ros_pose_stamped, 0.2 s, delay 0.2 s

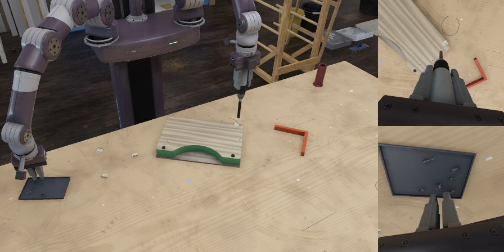R 356 -546 41, -21 4 -98, -17 -99 0, 12. L 469 189 251, 0 0 -100, 1 100 0, 32. Base. Camera 1328 -461 899, -70 36 -62, 46 89 -1
right_pose: {position: {x: 0.3556, y: -0.5464, z: 0.0406}, orientation: {x: -0.991, y: 0.086, z: 0.106, w: 0.009}}
right_gripper: {position: 0.0118}
left_pose: {position: {x: 0.4694, y: 0.1887, z: 0.2510}, orientation: {x: -0.005, y: -1.000, z: 0.001, w: 0.000}}
left_gripper: {position: 0.0320}
base: {forward: 0.0000, left: 0.0000, turn_left: 0.000}

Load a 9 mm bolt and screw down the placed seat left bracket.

right_pose: {position: {x: 0.3552, y: -0.5470, z: 0.0233}, orientation: {x: -0.990, y: 0.100, z: 0.103, w: 0.010}}
right_gripper: {position: 0.0178}
left_pose: {position: {x: 0.4694, y: 0.1887, z: 0.2520}, orientation: {x: -0.005, y: -1.000, z: 0.002, w: 0.000}}
left_gripper: {position: 0.0221}
base: {forward: 0.0000, left: -0.0002, turn_left: 0.000}
